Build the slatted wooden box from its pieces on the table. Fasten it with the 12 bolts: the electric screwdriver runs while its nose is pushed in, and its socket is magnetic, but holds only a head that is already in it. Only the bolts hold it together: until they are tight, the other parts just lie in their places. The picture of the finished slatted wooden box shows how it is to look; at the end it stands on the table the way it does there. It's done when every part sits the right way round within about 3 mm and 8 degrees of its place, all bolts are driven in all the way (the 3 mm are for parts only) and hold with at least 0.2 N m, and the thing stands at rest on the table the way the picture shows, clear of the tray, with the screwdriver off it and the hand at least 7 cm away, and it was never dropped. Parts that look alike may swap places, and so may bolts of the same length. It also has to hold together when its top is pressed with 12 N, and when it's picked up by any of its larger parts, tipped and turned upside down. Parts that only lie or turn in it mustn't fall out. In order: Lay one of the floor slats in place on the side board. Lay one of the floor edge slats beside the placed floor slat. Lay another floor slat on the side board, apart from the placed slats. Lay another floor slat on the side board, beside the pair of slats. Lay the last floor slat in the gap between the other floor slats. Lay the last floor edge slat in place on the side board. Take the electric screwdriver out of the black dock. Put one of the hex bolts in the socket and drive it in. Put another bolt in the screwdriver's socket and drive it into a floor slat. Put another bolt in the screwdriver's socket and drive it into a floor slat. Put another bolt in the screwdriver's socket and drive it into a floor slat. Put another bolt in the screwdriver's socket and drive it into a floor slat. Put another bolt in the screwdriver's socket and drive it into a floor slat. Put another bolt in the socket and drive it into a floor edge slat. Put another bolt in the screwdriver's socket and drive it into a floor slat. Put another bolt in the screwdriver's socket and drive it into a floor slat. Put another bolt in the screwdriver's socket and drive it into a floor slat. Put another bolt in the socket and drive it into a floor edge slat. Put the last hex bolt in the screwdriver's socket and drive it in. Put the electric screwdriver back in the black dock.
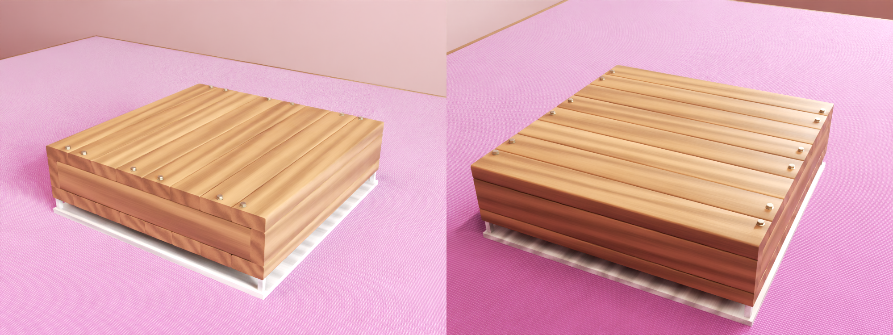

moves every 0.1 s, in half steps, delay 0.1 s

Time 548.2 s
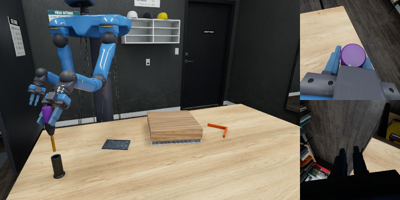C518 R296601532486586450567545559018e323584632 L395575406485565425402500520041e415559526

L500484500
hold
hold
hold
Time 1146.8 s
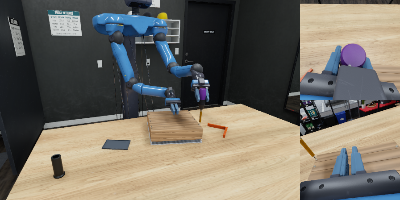C518 R538602499507526404400500493012e462576590 L572578482501563422400499498041e544547602

L500504503
L500504503
L499502502
L499502502
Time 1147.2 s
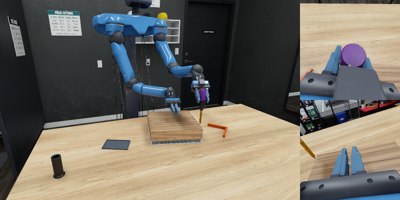C518 R538602499507526404400500493012e462576590 L573579482501563422400499498041e544548602

hold
hold
hold
hold
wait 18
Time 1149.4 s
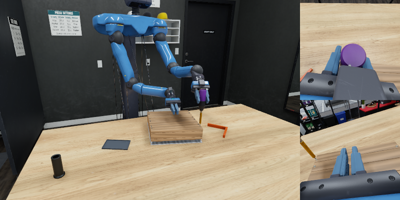C518 R538602499507526404400500493012e462576590 L573580482501563422400499498041e544548602

L499500502
L499506502
L499512502
L500512503
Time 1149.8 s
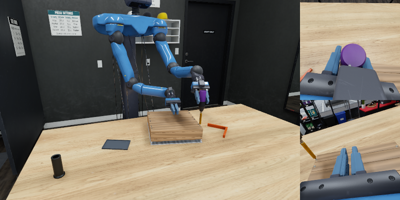C518 R538602499507526404400500493012e462576590 L572582482501563422400499498041e544548602

L500508503
L500506500
L498504499
L499506502
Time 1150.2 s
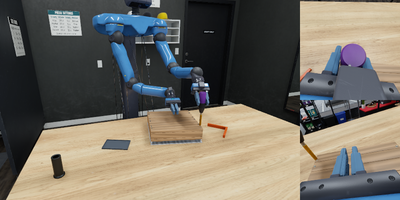C518 R537602500507526404400500493012e462576590 L572583482501563422400499498041e544547602

L499510502
L500512500
L500510500
L500510500
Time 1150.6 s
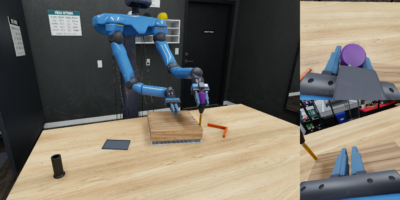C518 R537602500507526404400500493012e462576590 L572584482501563422400499498041e544547602

hold
hold
L500510500
hold
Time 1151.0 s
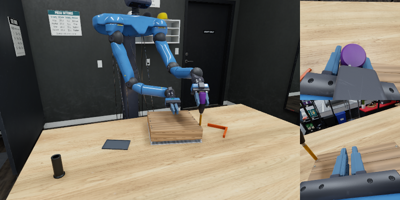C518 R537602500507526404400500493012e462576590 L572584482501563422400499498041e544547602

hold
L500510500
hold
hold
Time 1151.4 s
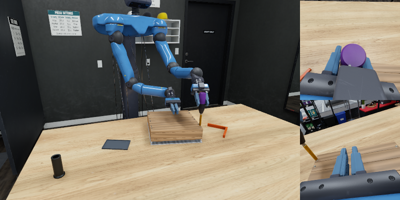C518 R537602500507526404400500493012e462576590 L573584482501563422400499498041e544547602

hold
hold
hold
hold
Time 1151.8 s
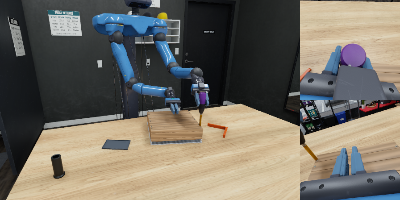C518 R537602500507526404400500493012e462576590 L573584482501563422400499498041e544547602

hold
L499508502
hold
hold
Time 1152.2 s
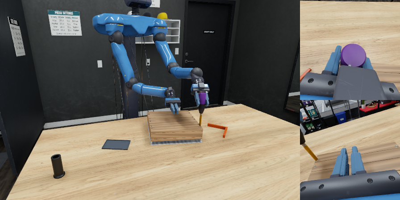C518 R537602500507526404400500493012e462576590 L572584482501563422400499498041e544548602

hold
hold
hold
hold
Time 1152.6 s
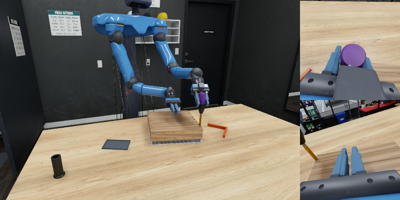C518 R537602500507526404400500493012e462576590 L572584482501563422400499498041e544548602

hold
hold
hold
hold
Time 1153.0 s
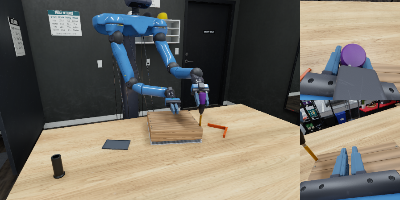C518 R537602500507526404400500493012e462576590 L572584482501563422400500498041e544548602

hold
hold
hold
hold
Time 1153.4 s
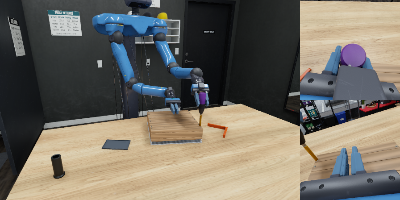C518 R537602500507526404400500493012e462576590 L572584482501563422400500498041e544548602

hold
hold
hold
hold
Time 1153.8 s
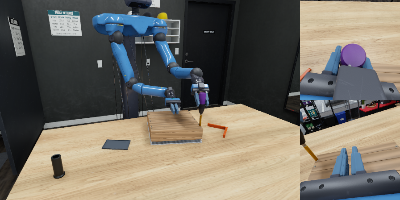C518 R537602500507526404400500493012e462576590 L572584482501563422400500498041e544548602

L500508500
hold
L500508500
L500510500
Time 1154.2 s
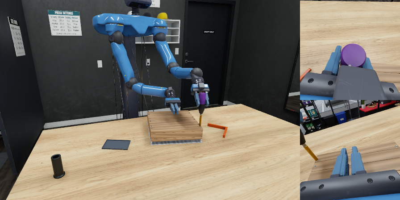C518 R537602500507526404400500493012e462576590 L572584482501563422400499498041e544547602

hold
hold
hold
hold
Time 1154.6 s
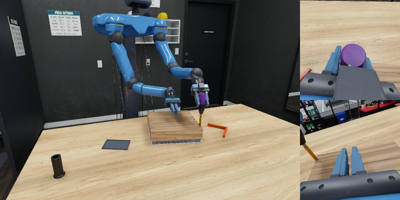C518 R537602500507526404400500493012e462576590 L573584482501563422400499498041e544547602

L499510502
hold
hold
L500510500
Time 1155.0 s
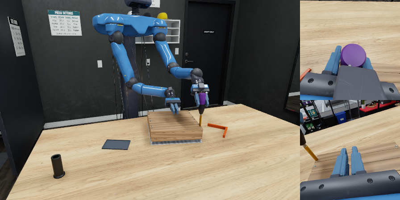C518 R537602500507526404400500493012e462576590 L572585482502563422400500498041e544548602

hold
L499510502
hold
L500512500
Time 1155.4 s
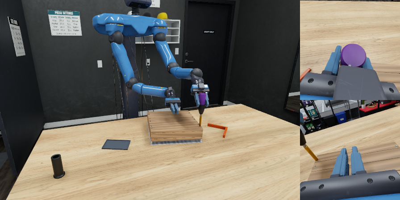C518 R537602500507526404400500493012e462576590 L572585482502563422400500498041e544548602

hold
hold
hold
hold
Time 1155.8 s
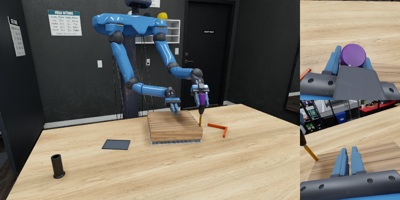C518 R537602500507526404400500493012e462576590 L572585482501563422400499498041e544547602

hold
hold
hold
hold
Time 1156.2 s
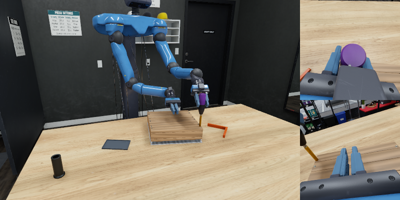C518 R537602500507526404400500493012e462576590 L573585482502563422400499497041e544547602

hold
L500510500
hold
hold
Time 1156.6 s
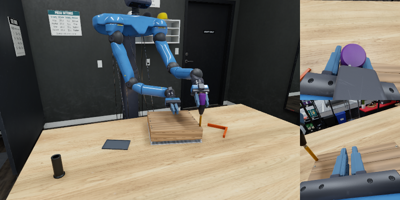C518 R537602500507526404400500493012e462576590 L572585482501563422400499498041e544547602

hold
hold
hold
hold
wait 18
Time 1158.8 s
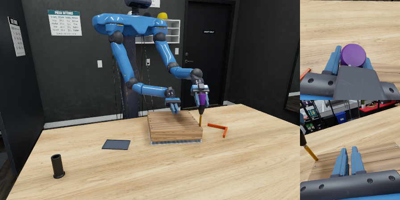C518 R537602500507526404400500493012e462576590 L572585482501563422400499498041e544547602

hold
hold
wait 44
R496502505504500498500 L499506502
R492500514509500495500 L499502502
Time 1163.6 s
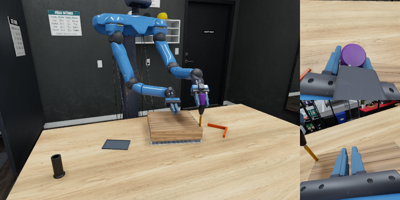C518 R537602501508528404400502493012e461576590 L572585482501563422400500498041e544548602

R482500529518502491500 L500494503
R473498543524502486500 L502486501
R466498558532504479500 L512478507502496501500
R461496568537504476500 L527466517501490498500
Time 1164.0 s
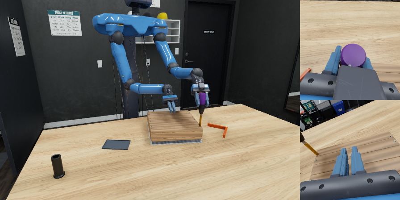C518 R532602509510543410401513496012e453579595 L574583482502563423400499497041e544548603

R458494574540504476500 L545468534500484497500
R458494574540504476500 L559478545500480500500
R460494573542504477500 L575484553500476500500
R460496573542504477500 L585488558500472500500
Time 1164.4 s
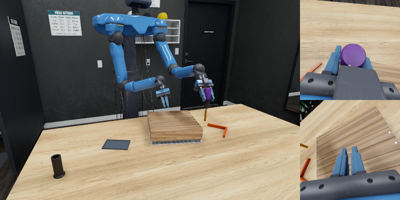C518 R522600527519568430406533506012e441581600 L589578493516564425402500479041e546552608

R460496573540504476500 L586488562500470500500
R458492571540504476500 L585486560498470499500
R458492571543506475500 L585486560498470499500
R460492573542506477500 L588484560500470500500
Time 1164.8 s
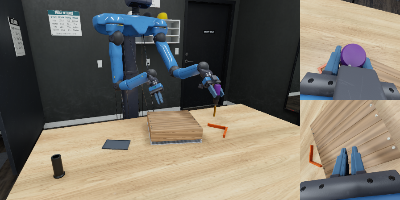C518 R514599541530581449413545520012e430581605 L606576505531563429408499460041e550556614

R463492568538504479500 L588486560500470500500
R470494560533504481500 L583486559500472500500
R478496544525502484500 L576488556500474500500
R486496527515502491500 L568488549500476497500
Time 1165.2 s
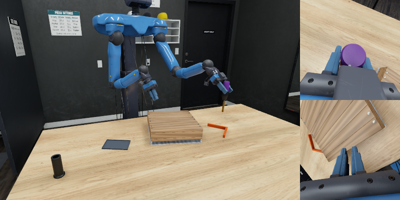C518 R508598554542585469421551533012e421580611 L625573518545563437419499442041e554557618

R492498514508502496500 L550490537501482498500
L530492524500490500500
L513494513500494500500
L503498505
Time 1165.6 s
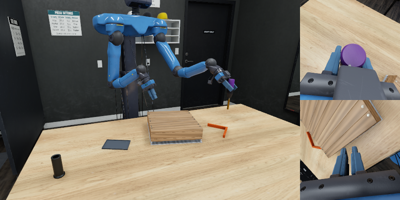C518 R507597556543586471422551536012e420580612 L633572523551563442425500434041e556557619

hold
hold
hold
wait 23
B499497497
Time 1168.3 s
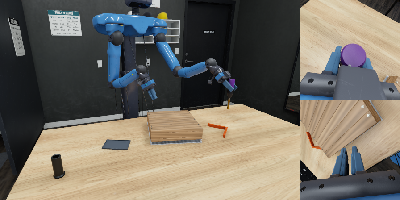C518 R507597556543586471422551536012e420580612 L633572523551563442425500434041e556557619

B498490491
B496480483
B493471475
B490464468
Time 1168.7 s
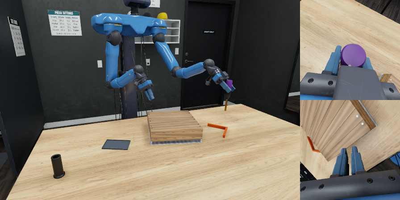C518 R495597551541586469423551539012e411580611 L620573512548564439422499438041e547557611

B489458462
B488453458
B486451456
B486450456
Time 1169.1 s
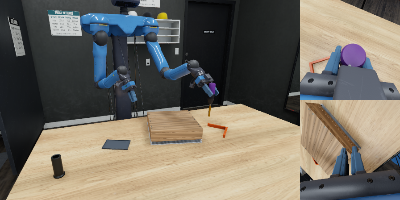C518 R462598540537586464429551549012e386580611 L580573486540563434415500448041e522557594

B487451456
B488454459
B488458462
B490464468
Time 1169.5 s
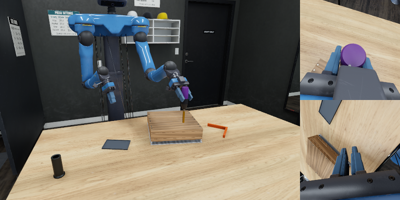C518 R427598534533586460436551557012e362580614 L538572465532563429409500459041e494557579

B493472475
B496481482
B498490490
B500494495
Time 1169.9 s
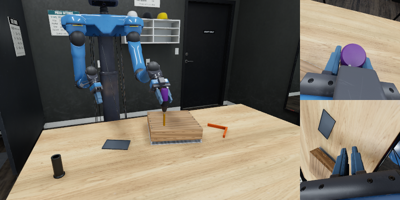C518 R411597533531585458440551561012e351580616 L517572458528563428406500465041e481557574

B503488490
B507476480
B510464469
B512454460
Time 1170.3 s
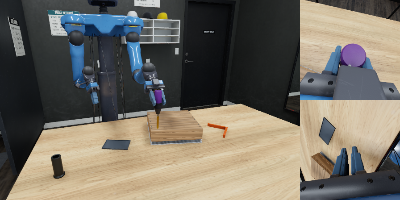C518 R399597528527586456443551564012e341580614 L501573447522563426405499470041e469557565

B513446453
B514441450
B515440449
B514442450
